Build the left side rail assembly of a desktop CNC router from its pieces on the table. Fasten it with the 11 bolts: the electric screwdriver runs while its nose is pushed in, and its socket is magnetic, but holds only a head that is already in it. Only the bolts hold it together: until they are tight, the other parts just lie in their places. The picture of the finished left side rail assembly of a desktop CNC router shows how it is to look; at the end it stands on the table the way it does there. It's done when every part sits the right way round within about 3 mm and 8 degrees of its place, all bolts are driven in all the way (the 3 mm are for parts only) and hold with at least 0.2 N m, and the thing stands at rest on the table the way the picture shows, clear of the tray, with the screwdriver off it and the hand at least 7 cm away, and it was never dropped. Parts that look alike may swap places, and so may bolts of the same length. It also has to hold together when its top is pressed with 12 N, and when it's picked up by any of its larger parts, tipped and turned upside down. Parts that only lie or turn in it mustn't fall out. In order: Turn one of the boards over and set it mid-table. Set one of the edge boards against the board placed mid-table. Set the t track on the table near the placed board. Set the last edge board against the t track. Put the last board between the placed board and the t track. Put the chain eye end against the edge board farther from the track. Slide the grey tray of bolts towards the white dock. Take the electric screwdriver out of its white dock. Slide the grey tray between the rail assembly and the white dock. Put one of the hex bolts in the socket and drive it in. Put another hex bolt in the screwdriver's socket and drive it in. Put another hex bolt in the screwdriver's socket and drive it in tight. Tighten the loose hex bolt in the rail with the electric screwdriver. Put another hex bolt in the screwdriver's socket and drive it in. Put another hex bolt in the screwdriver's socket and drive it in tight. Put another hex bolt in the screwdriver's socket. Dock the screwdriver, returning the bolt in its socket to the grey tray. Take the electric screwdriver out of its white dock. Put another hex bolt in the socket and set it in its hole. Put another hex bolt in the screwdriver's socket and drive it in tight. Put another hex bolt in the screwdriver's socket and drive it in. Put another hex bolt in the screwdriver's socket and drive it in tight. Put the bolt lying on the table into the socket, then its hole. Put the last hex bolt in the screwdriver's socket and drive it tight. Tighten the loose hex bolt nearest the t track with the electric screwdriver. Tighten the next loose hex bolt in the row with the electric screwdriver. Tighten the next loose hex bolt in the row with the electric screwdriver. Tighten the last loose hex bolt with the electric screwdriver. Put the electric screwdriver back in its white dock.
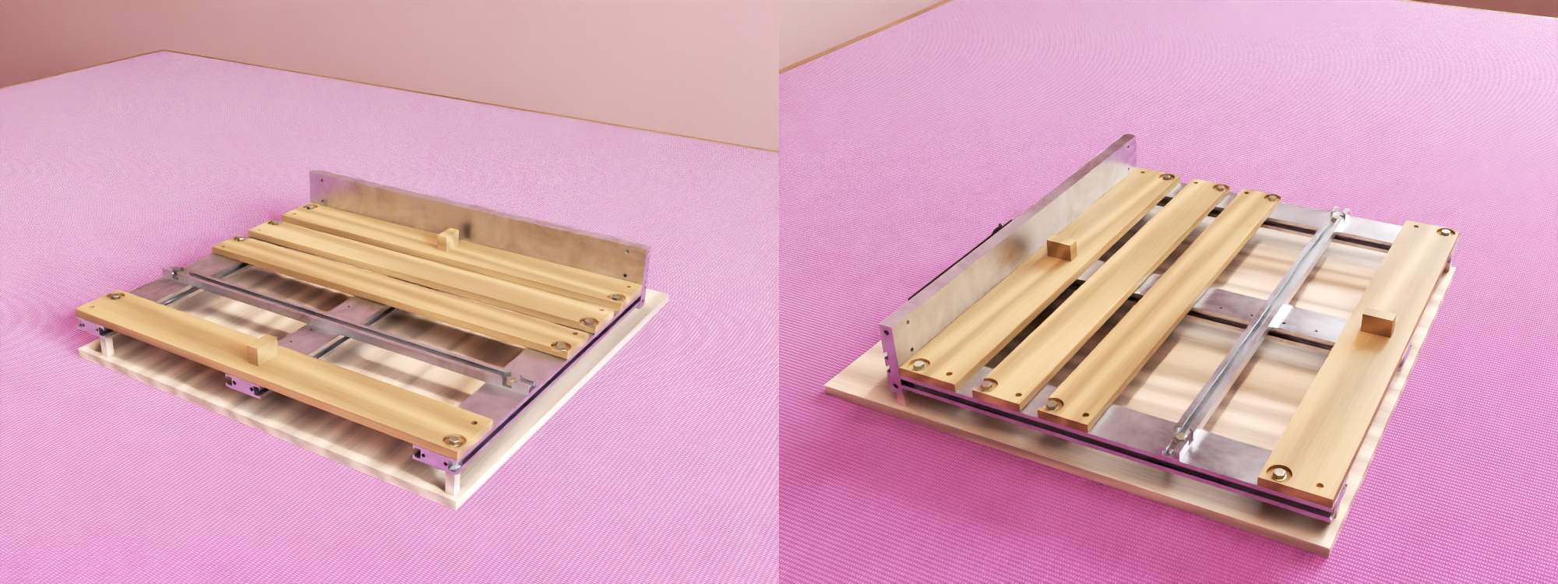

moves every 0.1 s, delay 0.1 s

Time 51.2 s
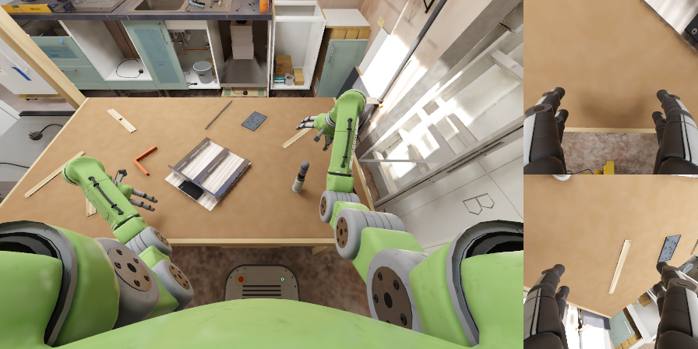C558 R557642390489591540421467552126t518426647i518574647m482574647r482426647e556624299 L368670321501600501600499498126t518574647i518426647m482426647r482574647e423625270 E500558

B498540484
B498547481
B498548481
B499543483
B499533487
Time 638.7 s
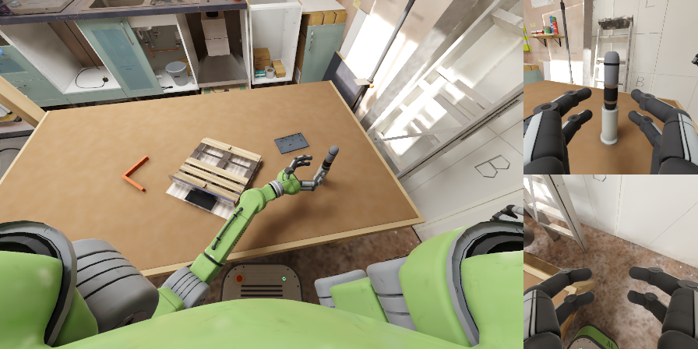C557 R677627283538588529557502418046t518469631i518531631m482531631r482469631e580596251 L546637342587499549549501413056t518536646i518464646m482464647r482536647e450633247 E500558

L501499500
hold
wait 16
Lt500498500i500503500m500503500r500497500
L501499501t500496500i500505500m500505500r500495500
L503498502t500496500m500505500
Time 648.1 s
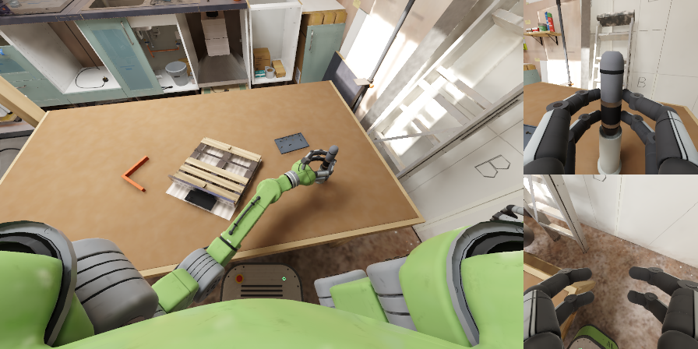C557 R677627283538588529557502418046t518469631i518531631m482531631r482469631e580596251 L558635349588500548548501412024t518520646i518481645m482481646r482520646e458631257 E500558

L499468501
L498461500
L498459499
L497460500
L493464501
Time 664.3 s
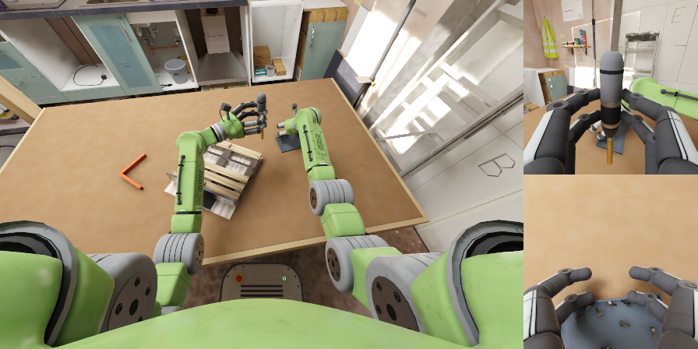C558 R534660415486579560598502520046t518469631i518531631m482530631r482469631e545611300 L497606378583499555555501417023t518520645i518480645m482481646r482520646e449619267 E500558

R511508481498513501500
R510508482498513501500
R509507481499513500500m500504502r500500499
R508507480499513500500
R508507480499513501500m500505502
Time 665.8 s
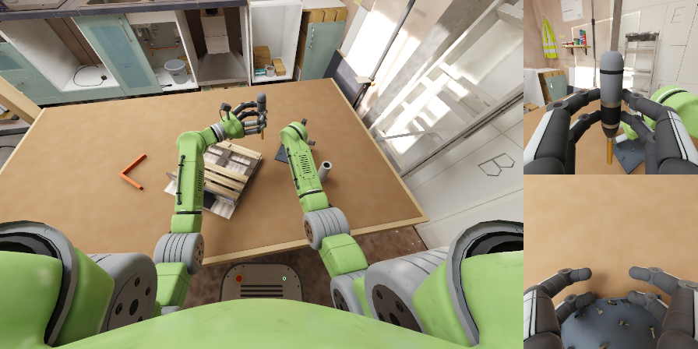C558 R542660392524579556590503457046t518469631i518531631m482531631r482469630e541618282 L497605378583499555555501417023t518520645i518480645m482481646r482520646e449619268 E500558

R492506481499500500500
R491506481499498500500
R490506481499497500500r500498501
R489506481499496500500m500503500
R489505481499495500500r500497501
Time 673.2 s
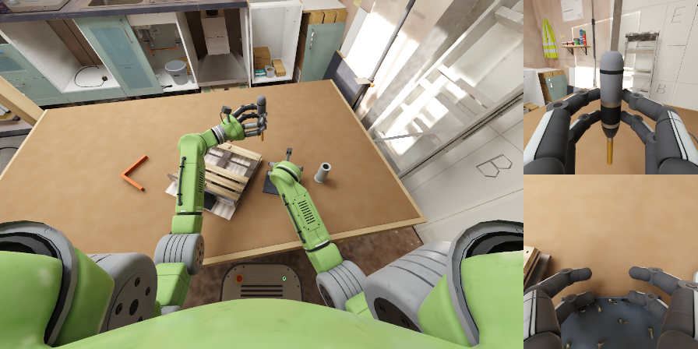C558 R523662357508579561598504482046t518469631i518531631m482531631r482469631e546622248 L497608378583499555555501417023t518520645i518480645m482481646r482520646e449619267 E500558

Rm500497499
hold
hold
Rm500498499
hold
hold
hold
R500505494
Rr500504499
hold
hold
hold
hold
hold
Rr500505499
Rm500498499
hold
hold
hold
hold
hold
Rm500498499
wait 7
Rr500504498
hold
hold
R500502494
R500498495
R500489496m500499499r500503499
R500480498r500501500
R501471500m500501500r500498501
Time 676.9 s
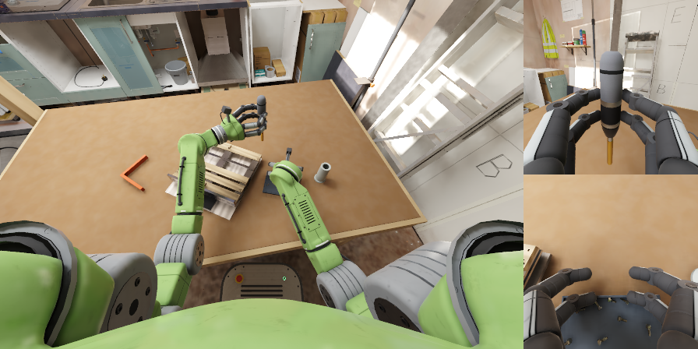C558 R523661357508580560598503483046t518469631i518531631m482529630r482472629e546621248 L497608379583499555555501417023t518520645i518480645m482481646r482520646e449619267 E500558

R502466500m500502501r500497502
R500469499r500497501
R499477498m500501501
R499486498
hold
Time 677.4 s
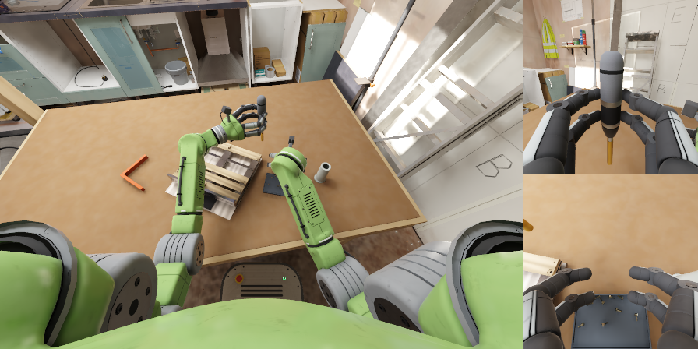C558 R523646357508580560598503483046t518469631i518531631m482531630r482470630e546617250 L497608379583499555555501417023t518520645i518480645m482481646r482520646e449619268 E500558

hold
hold
hold
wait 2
B497501503
B489505510
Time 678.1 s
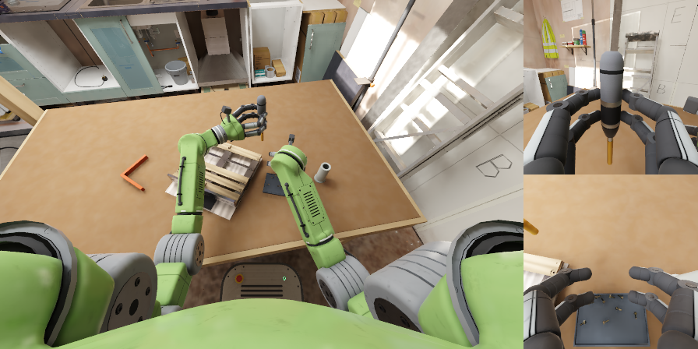C558 R523645357508580560598503483046t518469631i518531631m482531631r482469630e545617251 L497608379583499555555501417023t518520645i518480645m482481646r482520646e449619268 E500558

B480508517
R498497496 B480508518
B488505511
B490504509
B484507514
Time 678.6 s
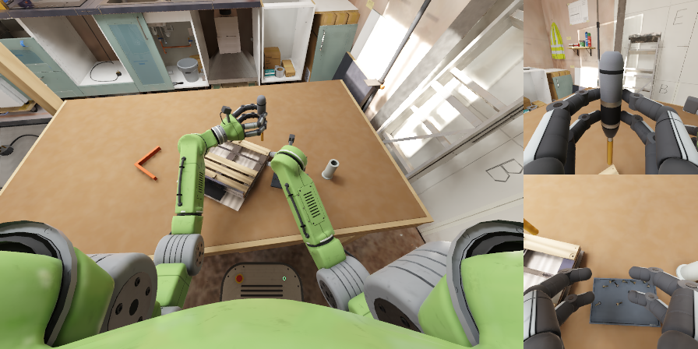C557 R524644357509579560598502483046t518469631i518531631m482531631r482469630e547617253 L497607379583498555555502417023t518520645i518480645m482481646r482520646e450620270 E500558

B480509517
B486506512
B490505509
B487507512
B481510517
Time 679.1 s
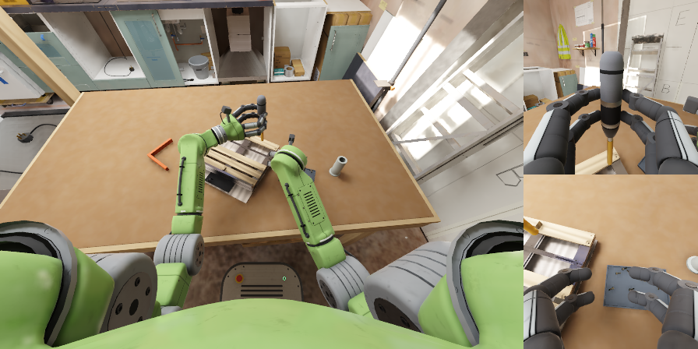C557 R524644357509579560598502483046t518469631i518531631m482531631r482469630e546617252 L497607379583498555555502417023t518520645i518480645m482481646r482520646e450620269 E500558

B483509516
B490505510
B489506510
B483509515
Li499542476 B481511517
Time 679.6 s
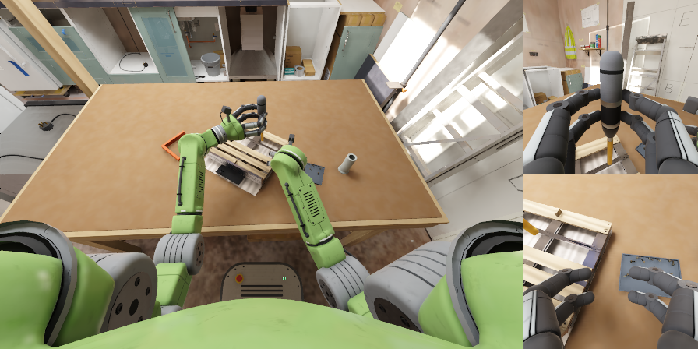C557 R523644357509580560598502483046t518469631i518531631m482531631r482469630e546617252 L497608379583499555555501417023t518520645i518480645m482481646r482520646e449620269 E500558

Li499542476 B488507511
R498497497500500500500 Li499542476
Li499542476
Li499542476
Li499542476
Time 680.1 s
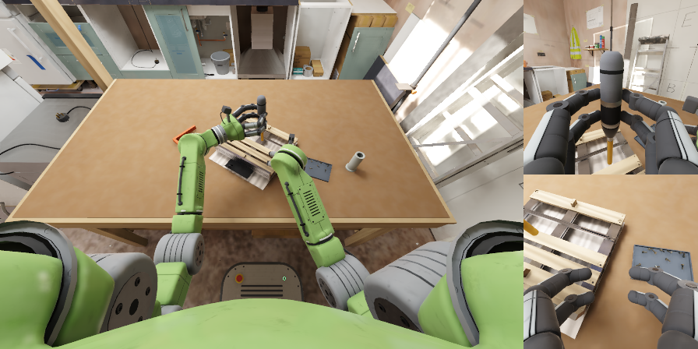C557 R524644357508580560598502483046t518469631i518531631m482531631r482469630e546617253 L497608379583499555555501417023t518520645i518480645m482481646r482520646e450620269 E500558

Li499542476
Li499542476
Li499542476
R500500499 Li499542476
Li499542476
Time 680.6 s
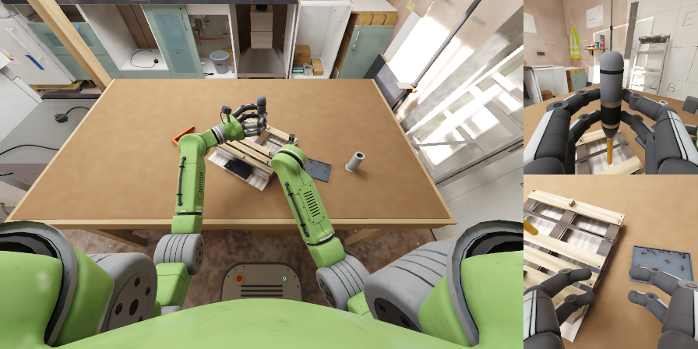C557 R523644357508580560598503483046t518469631i518531631m482531631r482469630e546617252 L497608379583499555555501417023t518520645i518480645m482481646r482520646e449620268 E500558

Li499542476m499543473
Li499542476m499543473
Li499542476m499543473r499456472
Li499542476m499543473r499456472
Li499542476m499543473r499456472
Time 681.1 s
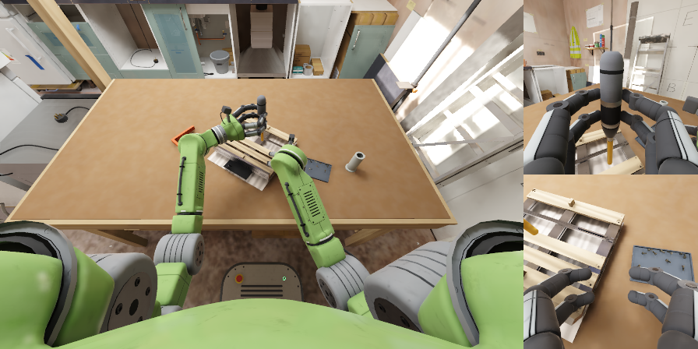C558 R523645357508580559598503483046t518469631i518531631m482531631r482469630e545617251 L497608379583499555555501417023t518520645i518480645m482481646r482520646e449619268 E500558

Li499542476m499543473r499456472
Li499542476m499543473r499456472
Li499542476m499543473r499456472
Li499542476m499543473r499456472
Li499542476m499543473r499456472
Li499542476m499543473r499456472
Li499542476m499543473r499456472
Li499542476m499543473r499456472
Li499542476m499543473r499456472
Li499542476m499543473r499456472
Li499542476m499543473r499456472
Li499542476m499543473r499456472
Li499542476m499543473r499456472
Li499542476m499543473r499456472
Li499542476m499543473r499456472
Li499542476m499543473r499456472
Li499542476m499543473r499456472
Li499542476m499543473r499456472
Li499542476m499543473r499456472
Li499542476m499543473r499456472
Li499542476m499543473r499456472
Li499542476m499543473r499456472
Li499542476m499543473r499456472
Li499542476m499543473r499456472
Li499542476m499543473r499456472
Li499542476m499543473r499456472
Li499542476m499543473r499456472
Li499542476m499543473r499456472
Li499542476m499543473r499456472
Li499542476m499543473r499456472
Li499542476m499543473r499456472
Li499542476m499543473r499456472
Li499542476m499543473r499456472
Li499542476m499543473r499456472
Li499542476m499543473r499456472
Li499542476m499543473r499456472
Li499542476m499543473r499456472
Li499542476m499543473r499456472
Li499542476m499543473r499456472
Li499542476m499543473r499456472
Li499542476m499543473r499456472
Li499542476m499543473r499456472
Li499542476m499543473r499456472
Li499542476m499543473r499456472
Li499542476m499543473r499456472
Li499542476m499543473r499456472
Li499542476m499543473r499456472
Li499542476m499543473r499456472
Li499542476m499543473r499456472
Li499542476m499543473r499456472
Li499542476m499543473r499456472
Li499542476m499543473r499456472
Li499542476m499543473r499456472
Li499542476m499543473r499456472
Li499542476m499543473r499456472
Li499542476m499543473r499456472
Li499542476m499543473r499456472
Li499542476m499543473r499456472
Li499542476m499543473r499456472
Li499542476m499543473r499456472
Li499542476m499543473r499456472
Li499542476m499543473r499456472
Li499542476m499543473r499456472
Li499542476m499543473r499456472
Li499542476m499543473r499456472
Li499542476m499543473r499456472
Li499542476m499543473r499456472
Li499542476m499543473r499456472
Li499542476m499543473r499456472
Li499542476m499543473r499456472
Li499542476m499543473r499456472
Li499542476m499543473r499456472
Li499542476m499543473r499456472
Li499542476m499543473r499456472
Li499542476m499543473r499456472
Li499542476m499543473r499456472
Li499542476m499543473r499456472
Li499542476m499543473r499456472
Li499542476m499543473r499456472
Li499542476m499543473r499456472
Li499542476m499543473r499456472
Li499542476m499543473r499456472
Li499542476m499543473r499456472
Li499542476m499543473r499456472
Li499542476m499543473r499456472
Li499542476m499543473r499456472
Li499542476m499543473r499456472
Li499542476m499543473r499456472
Li499542476m499543473r499456472
Li499542476m499543473r499456472
Li499542476m499543473r499456472
Li499542476m499543473r499456472
Li499542476m499543473r499456472
Li499542476m499543473r499456472
Li499542476m499543473r499456472
Li499542476m499543473r499456472
Li499542476m499543473r499456472
Li499542476m499543473r499456472
Li499542476m499543473r499456472
Li499542476m499543473r499456472
Li499542476m499543473r499456472
Li499542476m499543473r499456472
Li499542476m499543473r499456472
Li499542476m499543473r499456472
Li499542476m499543473r499456472
Li499542476m499543473r499456472
Li499542476m499543473r499456472
R501499499500499499500 Li499542476m499543473r499456472
R502501500498495496500 Li499542476m499543473r499456472
R505504500495490492500t500502500i500498499m500497500r500503500 Li499542476m499543473r499456472
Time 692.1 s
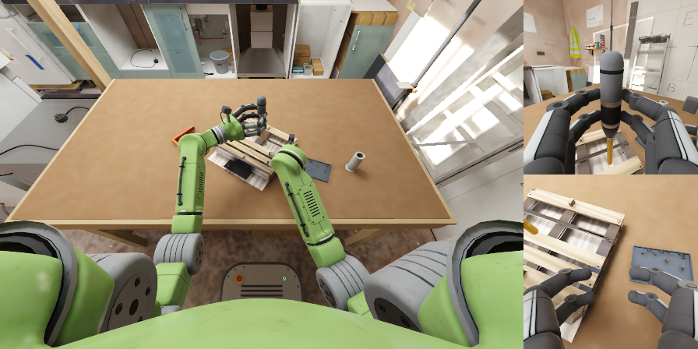C558 R523645357508580559599501484046t518469631i518531631m482531631r482469630e545617251 L497608379583499555555501417023t518520645i518480645m482481646r482520646e449619268 E500558

R509508501492482486500t500504500i500496499m500495500r500505500 Li499542476m499543473r499456472
R511512501488473481500t500505500i500495500m500495500 Li499542476m499543473r499456472
R513513501486467478500t500505500i500495500m500495500r500505500 Li499542476m499543473r499456472
R514512502485464478500t500504500i500495500m500496500r500504500 Li499542476m499543473r499456472
R515512502484462479500 Li499542476m499543473r499456472
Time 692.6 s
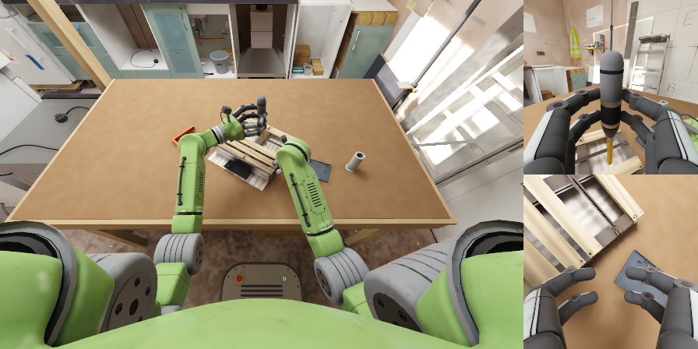C558 R529651357511588547591472532036t518474631i518526631m482525631r482475630e544616255 L497608379583499555555501417023t518520645i518480645m482481646r482520646e449619268 E500558

R516511502484460480500t500498500i500499500r500501500 Li499542476m499543473r499456472
R517509501484459482500t500501499i500496499m500495499r500504499 Li499542476m499543473r499456472
R517508500485459484500t500504497i500491496m500491496r500509496 Li499542476m499543473r499456472
R516507500485458486500t500509496i500487494m500487494r500513494 Li499542476m499543473r499456472
R516506500485456487500t500500501i500502501m500503501r500497501 Li499542476m499543473r499456472
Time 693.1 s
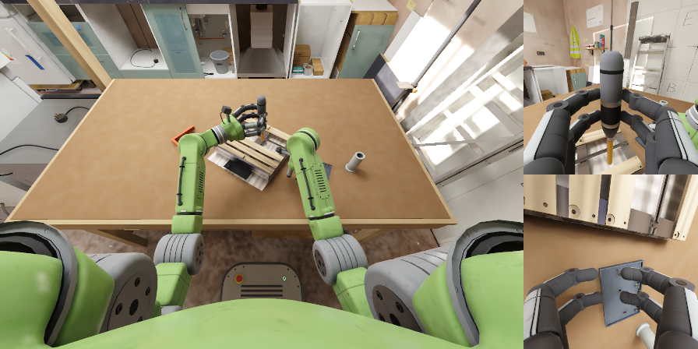C558 R539657358514595529530468590025t518478629i518518628m482518628r482482628e544615264 L497608379583499555555501417023t518520645i518480645m482481646r482520646e449619268 E500558

R518504500485456488500 Li499542476m499543473r499456472
R519504500486455490500 Li499542476m499543473r499456472
R519502500487455492500t500499501 Li499542476m499543473r499456472
R518501500487454493500e505501517 Li499542476m499543473r499456472
R519499500487454495500 Li499542476m499543473r499456472
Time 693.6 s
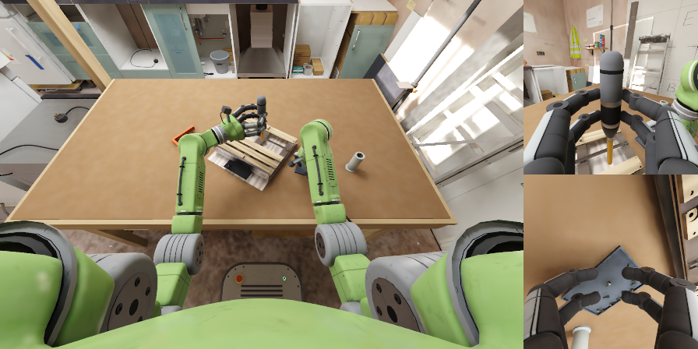C558 R549659358514598515447495585029t518477631i518522630m482522630r482477630e546614272 L497608379583499555555501417023t518520645i518480645m482481646r482520646e449619267 E500558

R519499500487454496500 Li499542476m499543473r499456472
R519497501489453497500 Li499542476m499543473r499456472
R519497500489454499500 Li499542476m499543473r499456472
R520496500490456500500 Li499542476m499543473r499456472
R519497500492459501500 Li499542476m499543473r499456472
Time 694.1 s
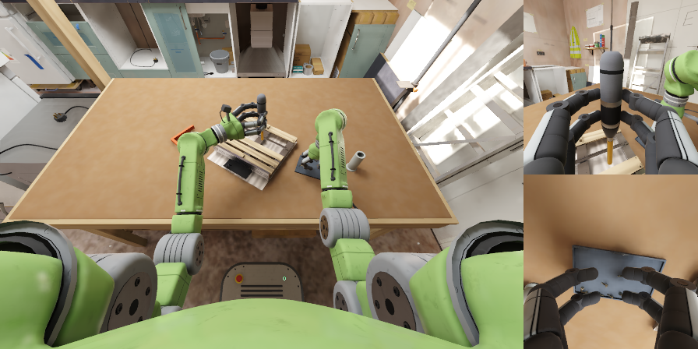C558 R559657359511599504401510513029t518477631i518522630m482522630r482477630e549611281 L497607378583499555555501417023t518520645i518480645m482481646r482520646e449619268 E500558

R515500500493466501500 Li499542476m499543473r499456472
R510503501495475501500 Li499542476m499543473r499456472
R505504500498486501500 Li499542476m499543473r499456472
R502503499499494500500 Li499542476m499543473r499456472
R500502498 Li499542476m499543473r499456472
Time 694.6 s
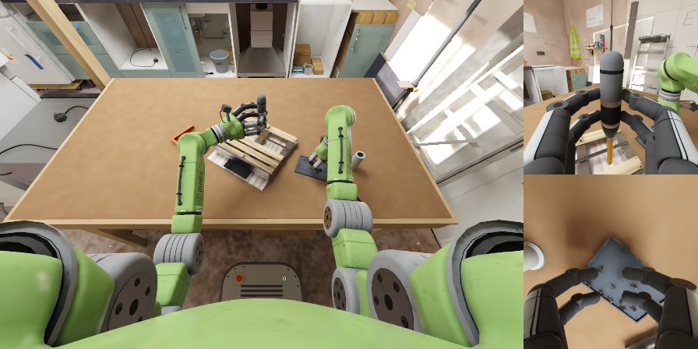C558 R564658360508600499407507465029t518477631i518522630m482522630r482477630e552611286 L497607378583499555555501417023t518520645i518480645m482481646r482520646e449619267 E500558

Li499542476m499543473r499456472
Li499542476m499543473r499456472
Li499542476m499543473r499456472
Li499542476m499543473r499456472
Li499542476m499543473r499456472
Li499542476m499543473r499456472
Li499542476m499543473r499456472
Li499542476m499543473r499456472
Li499542476m499543473r499456472
Li499542476m499543473r499456472
Li499542476m499543473r499456472
Li499542476m499543473r499456472
Li499542476m499543473r499456472
Li499542476m499543473r499456472
Li499542476m499543473r499456472
Li499542476m499543473r499456472
Li499542476m499543473r499456472
Li499542476m499543473r499456472
Li499542476m499543473r499456472
Li499542476m499543473r499456472
Li499542476m499543473r499456472
Li499542476m499543473r499456472
Li499542476m499543473r499456472
Li499542476m499543473r499456472
Li499542476m499543473r499456472
Li499542476m499543473r499456472
Li499542476m499543473r499456472
Li499542476m499543473r499456472
Li499542476m499543473r499456472
Li499542476m499543473r499456472
Li499542476m499543473r499456472
Li499542476m499543473r499456472
Li499542476m499543473r499456472
Li499542476m499543473r499456472
Li499542476m499543473r499456472
Li499542476m499543473r499456472
Li499542476m499543473r499456472
Li499542476m499543473r499456472
Rt500507499i500495500m500495500r500504500 Li499542476m499543473r499456472
R500500499t500507499i500490500m500490500r500510500 Li499542476m499543473r499456472
R500500499500499500500t500506500i500495500m500495500 Li499542476m499543473r499456472
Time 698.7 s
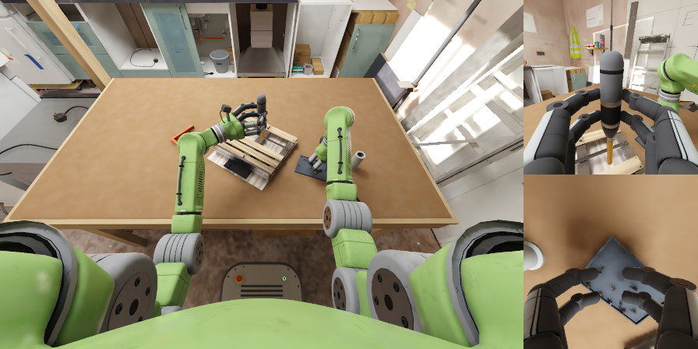C558 R565659360508600499407507465027t518479631i518522630m482522630r482478630e552611286 L497607378583499555555501417023t518520645i518480645m482481646r482520646e449619267 E500558

Ri500495500m500495500r500505500 Li499542476m499543473r499456472
R500500499i500497500m500497500r500503500 Li499542476m499543473r499456472
R500501499500499501500t500502500 Li499542476m499543473r499456472
R500501499t500501500i500500501m500499500r500500501 Li499542476m499543473r499456472
R500502499500499501500t500501499i500496499m500496499r500504499 Li499542476m499543473r499456472
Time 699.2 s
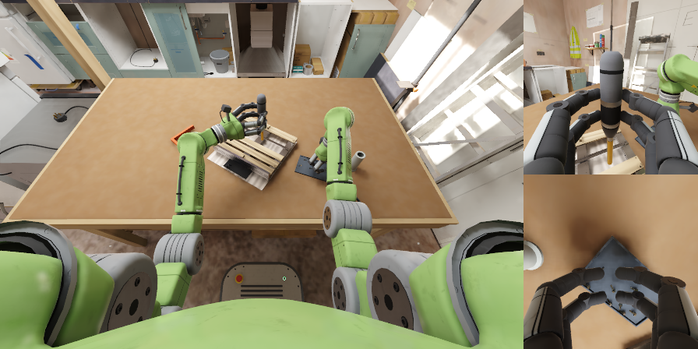C558 R565659360508600498407507463012t518485631i518513630m482513630r482487630e553612286 L497607378583499555555501417023t518520645i518480645m482481646r482520646e449619267 E500558

R500502500500499501500t500504497i500492496m500492496r500508496 Li499542476m499543473r499456472
R500502500500499501500t500507496i500487493m500488493r500513493 Li499542476m499543473r499456472
R500502499499499501500t500501501i500502501m500502501r500498501 Li499542476m499543473r499456472
R500502499499498501500 Li499542476m499543473r499456472
R500501499 Li499542476m499543473r499456472
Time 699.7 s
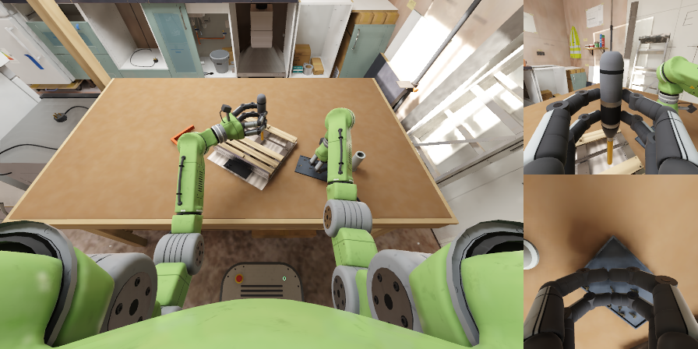C558 R565661360506600498408504461000t518490628i518505627m482507627r482494627e553612287 L497607378583499555555501417023t518520645i518480645m482481646r482520646e449619267 E500558

R500501499500499501500 Li499542476m499543473r499456472
R500503499 Li499542476m499543473r499456472
R500506499 Li499542476m499543473r499456472
R500507499500499500500 Li499542476m499543473r499456472
R499506499 Li499542476m499543473r499456472
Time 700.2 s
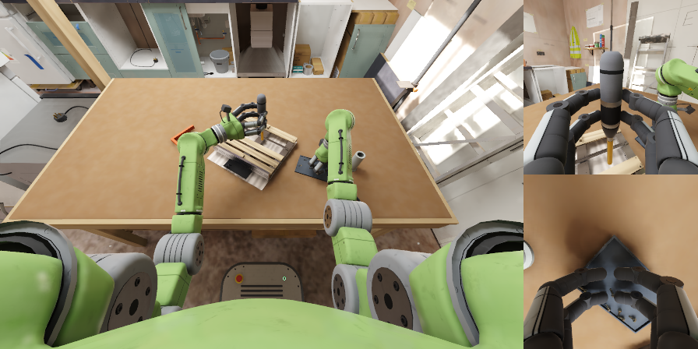C558 R565663360504600497409503460008t518488630i518512630m482512630r482488630e553613287 L497607378583499555555501417023t518520645i518480645m482481646r482520646e449619267 E500558

R499503499 Li499542476m499543473r499456472
Li499542476m499543473r499456472
Li499542476m499543473r499456472
Rt500499501 Li499542476m499543473r499456472
Li499542476m499543473r499456472
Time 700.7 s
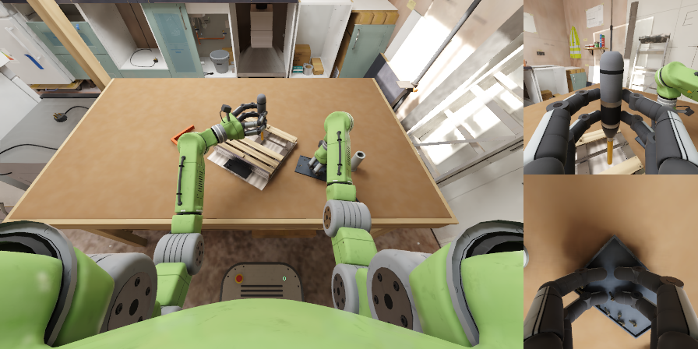C558 R564665360505600497409503459008t518488630i518512630m482512630r482488630e553613287 L497607379583499555555501417023t518520645i518480645m482481646r482520646e449619268 E500558

Li499542476m499543473r499456472
Rt500499502 Li499542476m499543473r499456472
Li499542476m499543473r499456472
Rt500498502 Li499542476m499543473r499456472
Li499542476m499543473r499456472
Rt500498502 Li499542476m499543473r499456472
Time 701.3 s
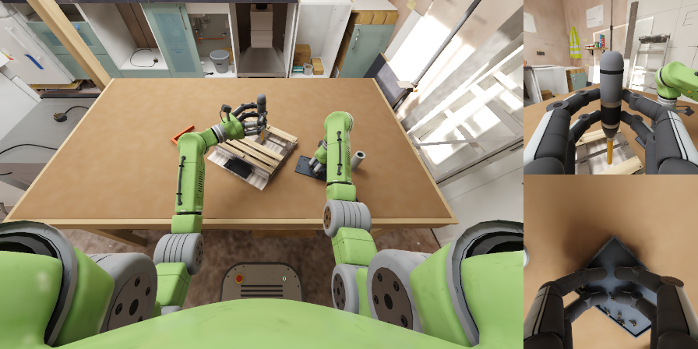C558 R564665360505600497409503459008t518488630i518512630m482512630r482488630e553613287 L497607379583499555555501417023t518520645i518480645m482481646r482520646e449619268 E500558

Rt500503501i500496500m500496500r500504500 Li499542476m499543473r499456472
Rt500504500i500495500 Li499542476m499543473r499456472
Rt500504500m500495500r500505500 Li499542476m499543473r499456472
R500501499t500503500i500495500m500495500r500505500 Li499542476m499543473r499456472
Rt500504500i500496500 Li499542476m499543473r499456472
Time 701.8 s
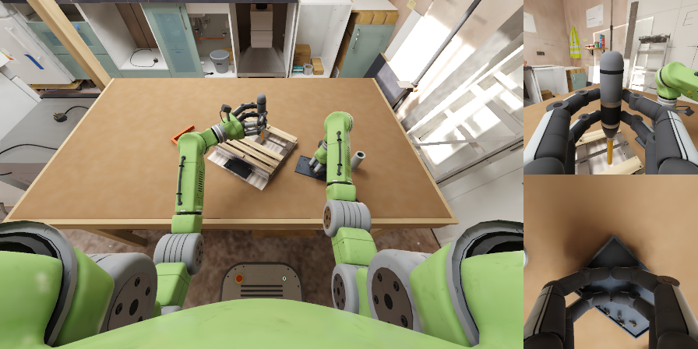C558 R564665360505600497409503459000t518492630i518508630m482508630r482492630e553614287 L497607379583499555555501417023t518520645i518480645m482481646r482520646e449619268 E500558

Rt500499500i500499500m500499500r500501500 Li499542476m499543473r499456472
Rt500500499i500498498m500498498r500502498 Li499542476m499543473r499456472
Li499542476m499543473r499456472
R500501499 Li499542476m499543473r499456472
Li499542476m499543473r499456472
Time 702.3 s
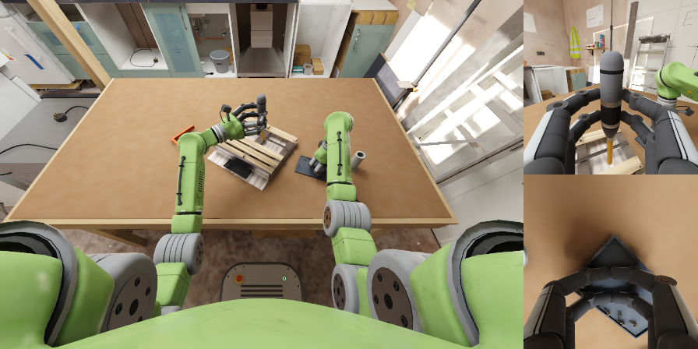C558 R564665360504600497409503459000t518492630i518506630m482507630r482493630e553614287 L497607379583499555555501417023t518520645i518480645m482481646r482520646e449619268 E500558

Li499542476m499543473r499456472
Li499542476m499543473r499456472
Li499542476m499543473r499456472
Li499542476m499543473r499456472
Li499542476m499543473r499456472
Re500490499 Li499542476m499543473r499456472
Li499542476m499543473r499456472e500500501
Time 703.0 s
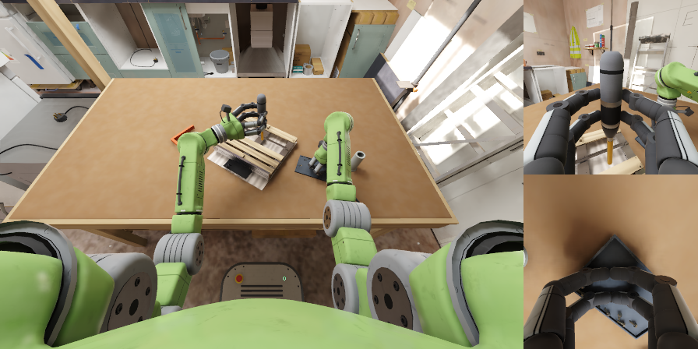C558 R564665360504600497409503459000t518493630i518506630m482507630r482493630e553614287 L497607379583499555555501417023t518520645i518480645m482481646r482520646e449619268 E500558

R500500498 Li499542476m499543473r499456472
R501498498 Li499542476m499543473r499456472
R501497499 Li499542476m499543473r499456472
Li499542476m499543473r499456472
Li499542476m499543473r499456472
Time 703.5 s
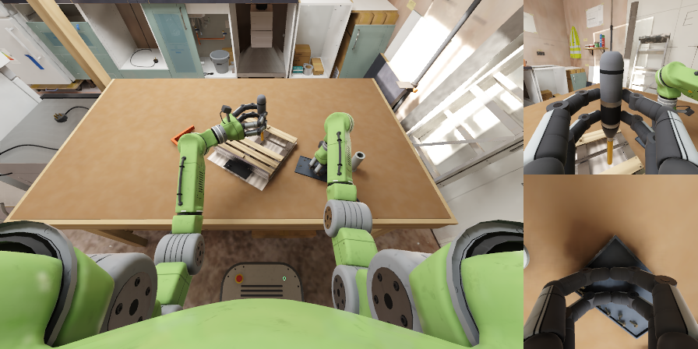C558 R565665360504600497409503459000t518493630i518506630m482507630r482493630e553613286 L497607378583499555555501417023t518520645i518480645m482481646r482520646e449620267 E500558

Li499542476m499543473r499456472
Li499542476m499543473r499456472
Li499542476m499543473r499456472
R500499499 Li499542476m499543473r499456472
R500498499t500501499i500497498m500497499r500503499 Li499542476m499543473r499456472
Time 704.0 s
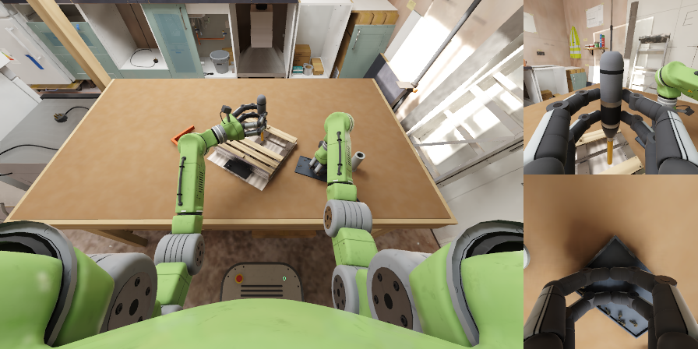C558 R565665360504600497409503459000t518493630i518506630m482507630r482493630e553613286 L497607378583499555555501417023t518520645i518480645m482481646r482520646e449620267 E500558

R500495498t500504498i500494496m500493497r500507497 Li499542476m499543473r499456472
R500491497t500506496i500490494m500489494r500511494 Li499542476m499543473r499456472
R500489498t500506496i500490494m500489493r500511493 Li499542476m499543473r499456472
R500489499t500506496 Li499542476m499543473r499456472
R499492499 Li499542476m499543473r499456472
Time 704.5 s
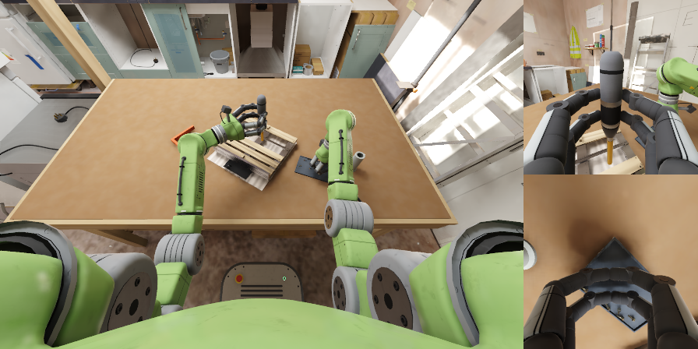C558 R565662360505600497409503459000t518494629i518505629m482507630r482493630e553611286 L497607378583499555555501417023t518520645i518480645m482481646r482520646e449620268 E500558

Li499542476m499543473r499456472
R500499499 Li499542476m499543473r499456472
Li499542476m499543473r499456472
Li499542476m499543473r499456472
Li499542476m499543473r499456472
Li499542476m499543473r499456472
Li499542476m499543473r499456472
Li499542476m499543473r499456472
Li499542476m499543472r499456472
Li499542476m499543472r499456472
Li499542476m499543473r499456472
Li499542476m499543473r499456472
Li499542476m499543473r499456472
Li499542476m499543473r499456472
Li499542476m499543473r499456472
Li499542476m499543473r499456472
Li499542476m499543473r499456472
Li499542476m499543473r499456472
Li499542476m499543473r499456472
Li499542476m499543473r499456472
Li499542476m499543473r499456472
Li499542476m499543473r499456472
Li499542476m499543473r499456472
R499497499501500501500 Li499542476m499543473r499456472
R499493499502500502500 Li499542476m499543473r499456472
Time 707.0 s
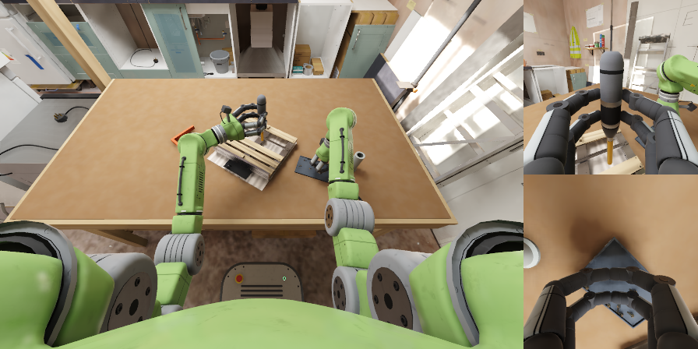C558 R565661359504600497409503459000t518494629i518505629m482507630r482493630e553610286 L497607378583499555555501417023t518520645i518480645m482481646r482520646e449620267 E500558

R499488500504498506500 Li499542476m499543473r499456472
R497484500507495512500 Li499542476m499543473r499456472
R495481500511493517500 L503497497i499542476m499543473r499456472
R494481500514491521500 L508494496i499542476m499543473r499456472
R494481501516490523500 L517488494i499542476m499543473r499456472
